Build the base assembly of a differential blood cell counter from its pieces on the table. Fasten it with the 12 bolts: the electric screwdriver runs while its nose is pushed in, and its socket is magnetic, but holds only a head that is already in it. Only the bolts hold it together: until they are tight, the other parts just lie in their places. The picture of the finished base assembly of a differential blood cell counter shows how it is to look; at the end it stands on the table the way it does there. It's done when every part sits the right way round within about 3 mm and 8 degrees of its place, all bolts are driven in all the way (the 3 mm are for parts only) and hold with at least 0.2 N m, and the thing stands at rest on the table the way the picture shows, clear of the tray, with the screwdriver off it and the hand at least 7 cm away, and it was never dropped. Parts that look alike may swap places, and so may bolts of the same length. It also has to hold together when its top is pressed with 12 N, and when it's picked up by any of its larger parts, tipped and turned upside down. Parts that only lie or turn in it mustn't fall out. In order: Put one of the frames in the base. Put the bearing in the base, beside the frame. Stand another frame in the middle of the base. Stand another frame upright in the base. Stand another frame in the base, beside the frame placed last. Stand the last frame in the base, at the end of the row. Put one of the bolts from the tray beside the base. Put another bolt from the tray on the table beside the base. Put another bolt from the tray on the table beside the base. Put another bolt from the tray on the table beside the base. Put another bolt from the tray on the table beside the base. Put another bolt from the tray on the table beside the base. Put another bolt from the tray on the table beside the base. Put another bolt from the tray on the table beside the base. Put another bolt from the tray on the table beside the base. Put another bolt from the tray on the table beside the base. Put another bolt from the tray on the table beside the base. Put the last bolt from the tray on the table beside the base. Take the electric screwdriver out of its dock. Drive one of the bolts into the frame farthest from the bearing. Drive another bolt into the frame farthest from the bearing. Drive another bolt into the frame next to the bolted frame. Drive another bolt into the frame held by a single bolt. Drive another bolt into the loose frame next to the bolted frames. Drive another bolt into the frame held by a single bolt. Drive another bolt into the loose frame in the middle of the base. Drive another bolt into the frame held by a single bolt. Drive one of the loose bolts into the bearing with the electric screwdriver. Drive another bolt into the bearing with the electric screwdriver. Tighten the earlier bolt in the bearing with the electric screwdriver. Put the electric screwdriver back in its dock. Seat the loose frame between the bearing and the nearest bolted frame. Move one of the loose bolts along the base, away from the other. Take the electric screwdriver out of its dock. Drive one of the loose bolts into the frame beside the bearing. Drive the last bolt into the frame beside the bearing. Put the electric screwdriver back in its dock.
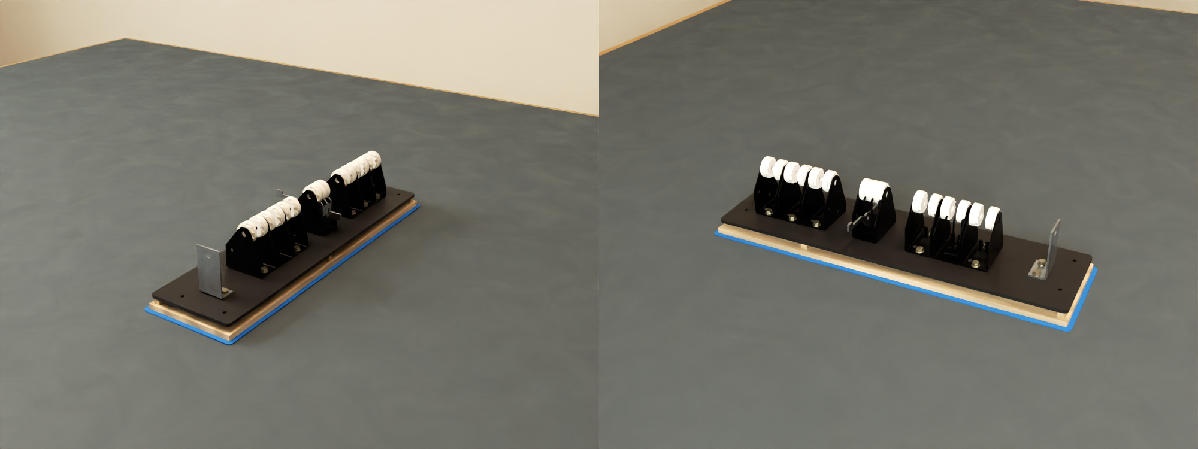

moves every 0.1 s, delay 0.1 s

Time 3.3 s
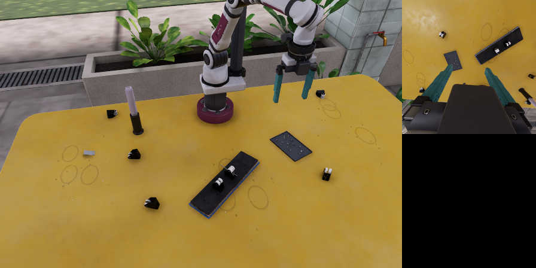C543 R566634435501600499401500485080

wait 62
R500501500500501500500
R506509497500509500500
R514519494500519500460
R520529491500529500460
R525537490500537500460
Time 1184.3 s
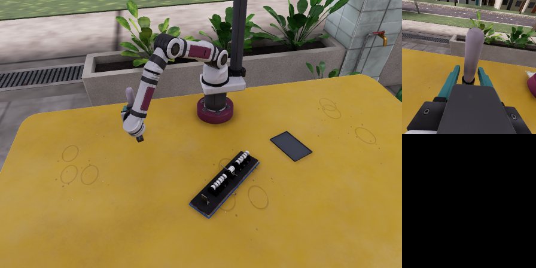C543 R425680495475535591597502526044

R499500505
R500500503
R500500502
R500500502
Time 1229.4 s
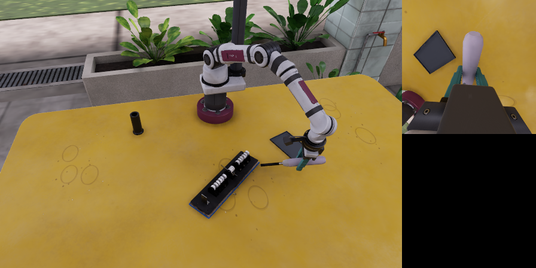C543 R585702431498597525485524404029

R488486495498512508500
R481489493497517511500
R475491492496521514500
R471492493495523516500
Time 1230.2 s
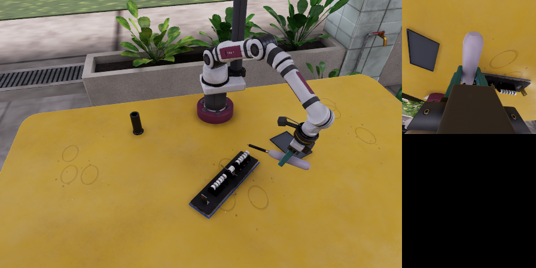C543 R567693426477595519435500424029

R469493493490522515500
R470493494489522515500
R471492494488522515500
R471490493487521514500
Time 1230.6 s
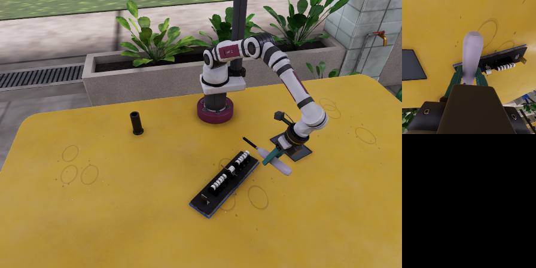C543 R553691423462591516416474452029

R471487493486521514500
R471486494485521514500
R472487493484520514500
R473489494484520513500
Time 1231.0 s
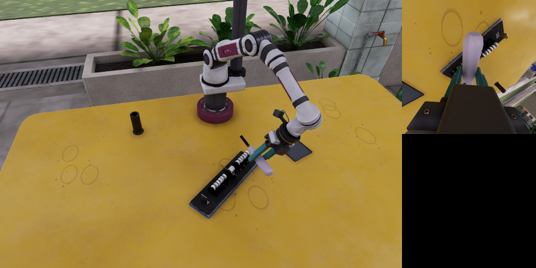C543 R540686420449585512414450488029

R473490495483519513500
R474488494482518513500
R475486494481518512500
R475484494480518511500
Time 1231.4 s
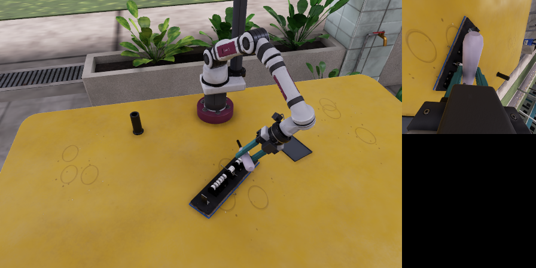C543 R526680416435575507430436532029

R475483495479517511500
R477484496479516511500
R480485496479515511500
R481484496478515511500
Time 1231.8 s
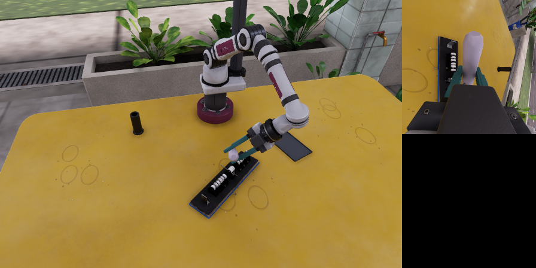C543 R517674414426567503449441563029

R481485496477514510500
R481486496476513509500
R482487495476512509500
R482489495476512509500
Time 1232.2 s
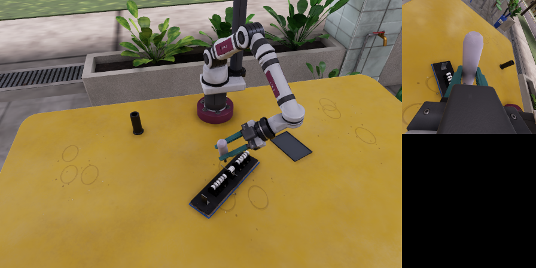C543 R508667412417555498473463589029

R482492496476511508500
R485500496479508507500
R490509496484506506500
R495516498491504504500
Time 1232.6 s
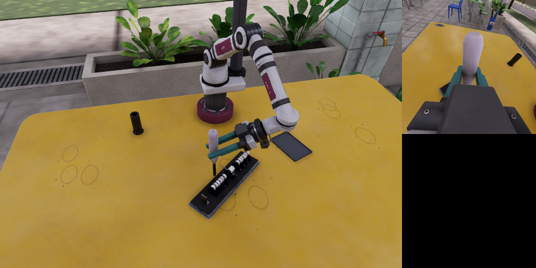C543 R500665410409542494493498600029

R499518499497501501500
R501517500
R501514500
R501510499
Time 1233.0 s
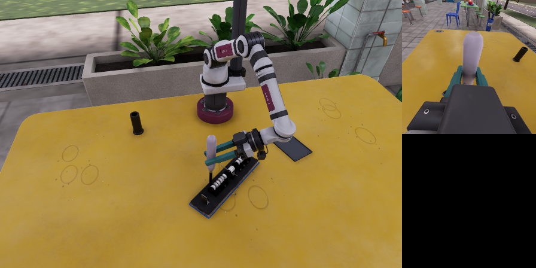C543 R499671410408540494495503600029

R501507499
hold
R500500500
hold
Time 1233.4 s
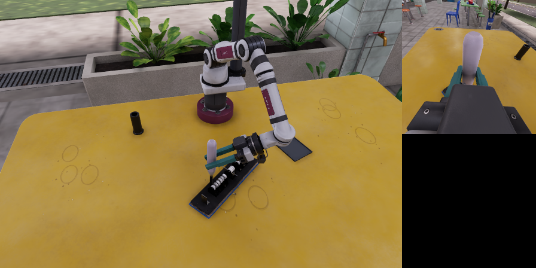C543 R499675410409540494495503600029

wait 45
R499499500
hold
hold
hold
R500500500
hold
R500500500
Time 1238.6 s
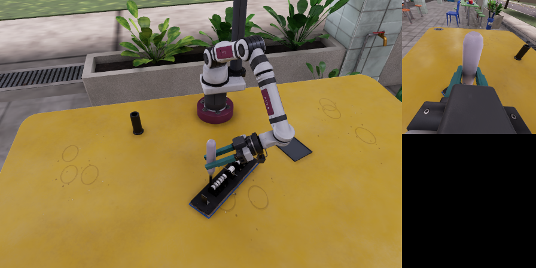C543 R499675410409540494495503600029

R500501500
hold
R500501500
hold
hold
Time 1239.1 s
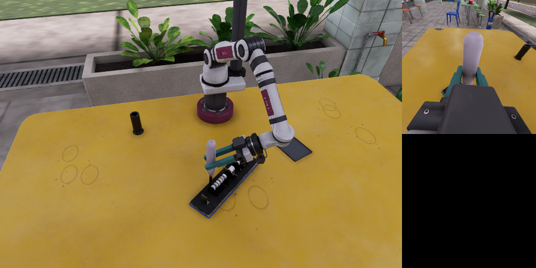C543 R499675409409540494495503600029

R501500500
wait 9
R500500500
R499501500
R500501500
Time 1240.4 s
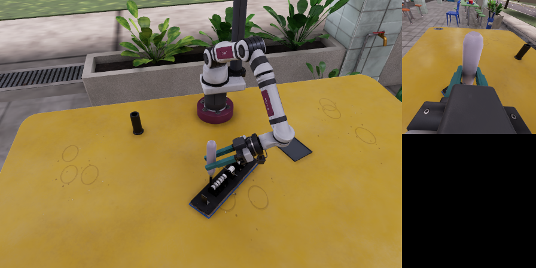C543 R499676409409540494495503600029

hold
hold
R500500500
hold
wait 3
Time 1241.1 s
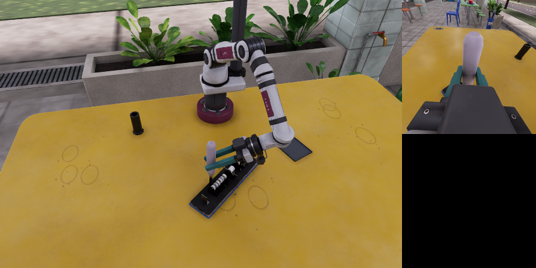C543 R499676409409540494495503600029

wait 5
R500500499
R500501499
R500501500
hold
hold
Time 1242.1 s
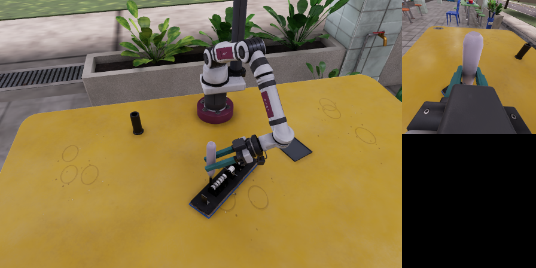C543 R499677409409540494495503600029

R500500500
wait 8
R501501500
R500501500
hold
hold
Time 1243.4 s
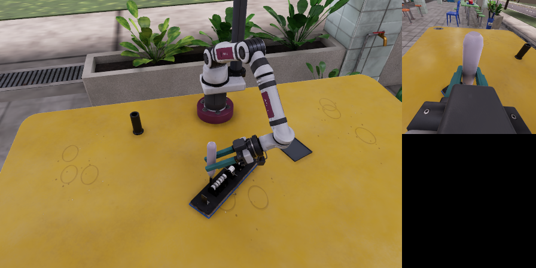C543 R499677409408540494495503600029

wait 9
R500502500
R500503499
R500503500
hold
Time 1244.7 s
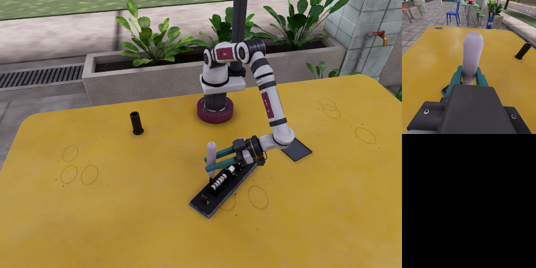C543 R499677409408540494495502600029

R500503500
hold
hold
hold
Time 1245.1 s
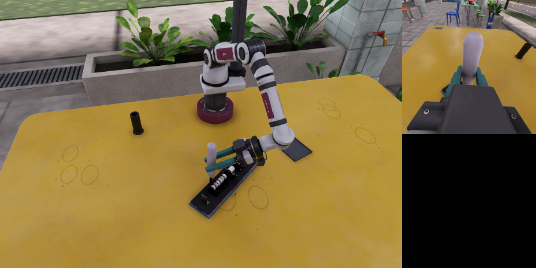C543 R499678409408540494495503600029

hold
R499502500
hold
hold
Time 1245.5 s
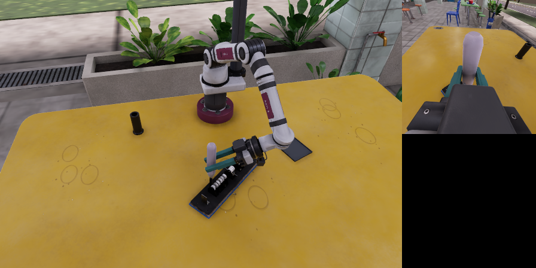C543 R499678409408540494495503600029

hold
R499503500
hold
hold
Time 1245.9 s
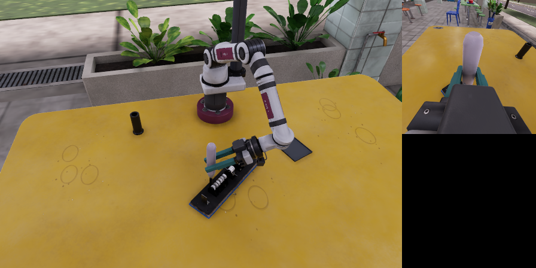C543 R499678409409540494495503600029

hold
hold
hold
hold
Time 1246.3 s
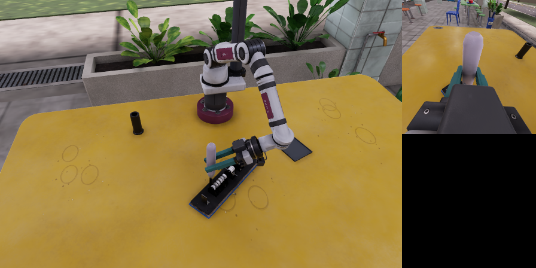C543 R499678409409540494495503600029

hold
hold
hold
hold
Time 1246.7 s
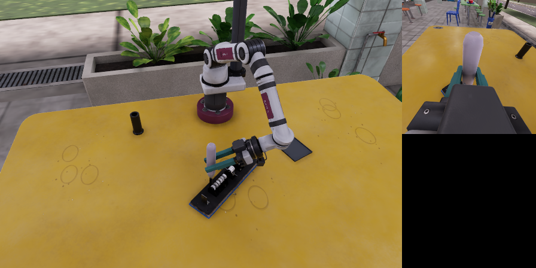C543 R499678409409540494495503600029

R500502501
hold
R500502500
hold
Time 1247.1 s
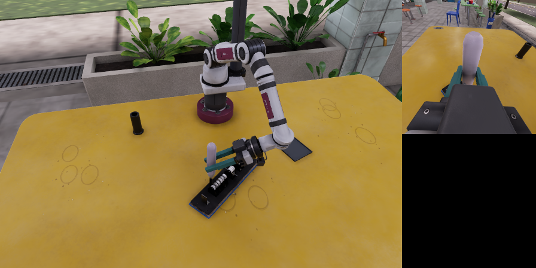C543 R499678409408540494495503600029

R499503500
hold
hold
hold
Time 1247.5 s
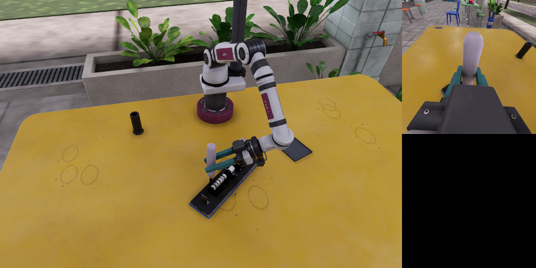C543 R499678409409540494495503600029

hold
hold
hold
hold
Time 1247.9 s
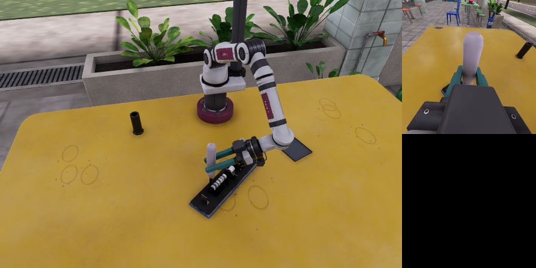C543 R499678409408540494495503600029

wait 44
R499501501
R499494501
R498484501
R498472501
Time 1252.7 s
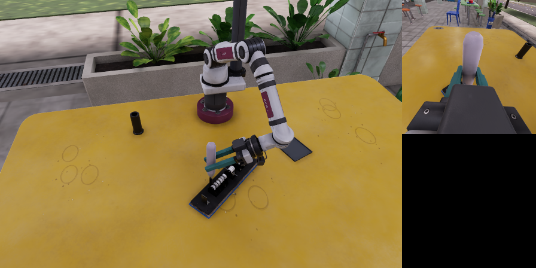C543 R499676410409540494495503600029

R499463500501500500500
R502466493505497500500
R504475484509493499500
R507490476515488498500
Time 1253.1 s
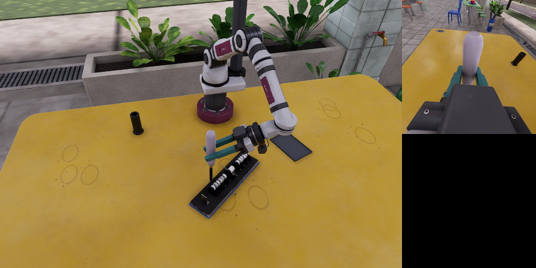C543 R499662406410542492490495599029

R510502470519484497500
R514509467521481497500
R517512468521480497500
R521515471520480497500
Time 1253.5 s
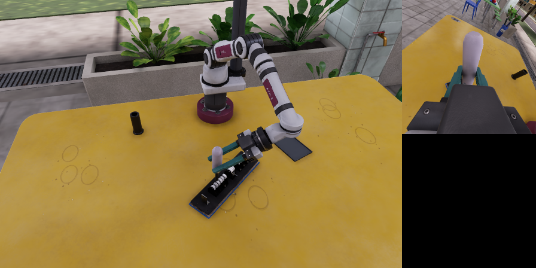C543 R505665393415550484464466587029

R524518474519480497500
R528519477519479498500
R530519480519478499500
R532520482519477500500
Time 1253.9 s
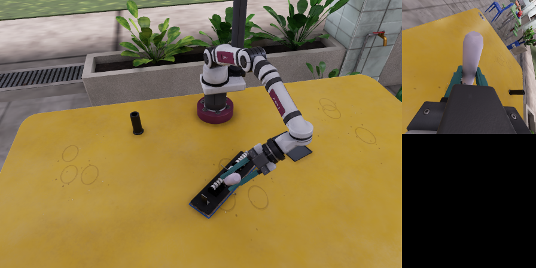C543 R515672384422558477443448563029

R533520484518477500500
R535521488517477500500
R537523490517477500500
R537523493517476501500
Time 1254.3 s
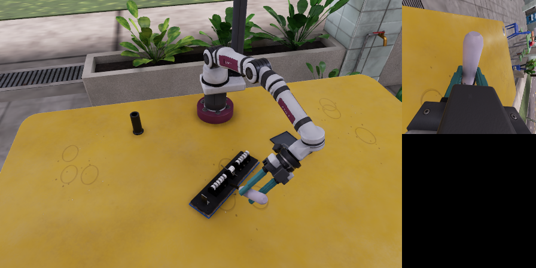C543 R530681378431565469428435524029

R538523497516476501500
R538524502515476501500
R537525507514476502500
R528529510511480502500
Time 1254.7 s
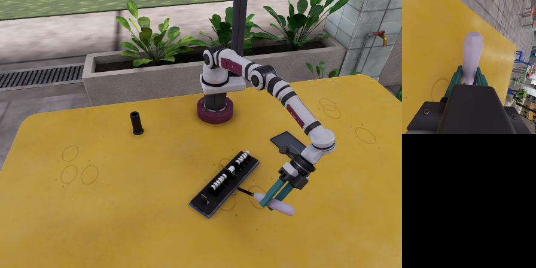C543 R546692377442572462429432482029

R516533511508487501500
R506528509504493500500
R500520507
R499510504
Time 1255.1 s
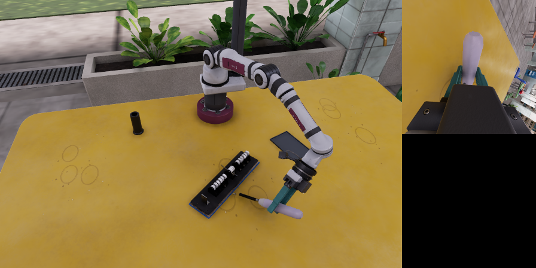C543 R552705381447574459435434464029

hold
hold
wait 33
R499501500
R496503500
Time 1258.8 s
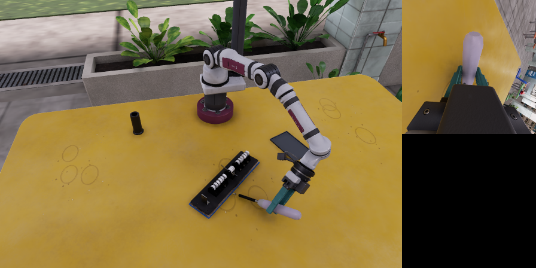C543 R552706382447575460434434464029

R496503499
R498503498500500499500
R499502498
R499502499
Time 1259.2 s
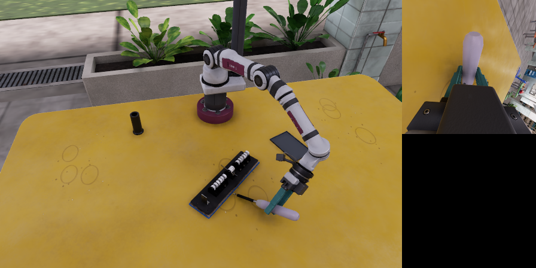C543 R550707382446575461435434463029

hold
R500501498
R500501498
hold
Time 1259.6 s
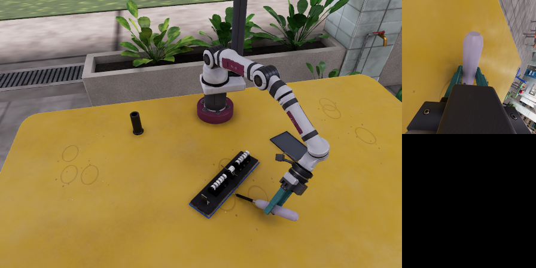C543 R550707382446575461435434463029

hold
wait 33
R500501499
R499499500
R499497501
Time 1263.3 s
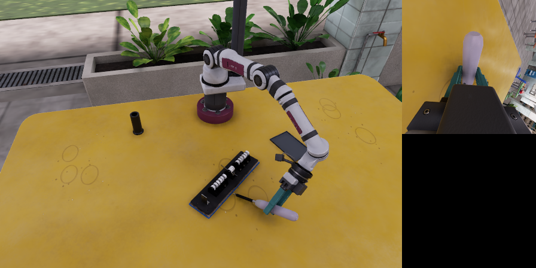C543 R550707382446575461435434463029

R499498501
R499499501
R499499501
R499499502
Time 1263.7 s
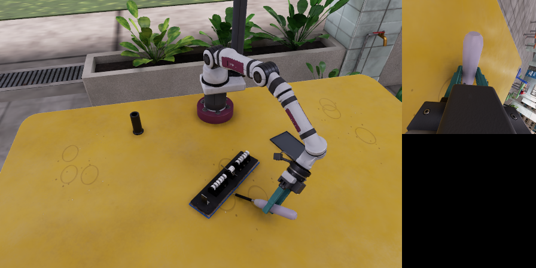C543 R549707382447575460434434463029

hold
R499500501
R499500501
R498499501
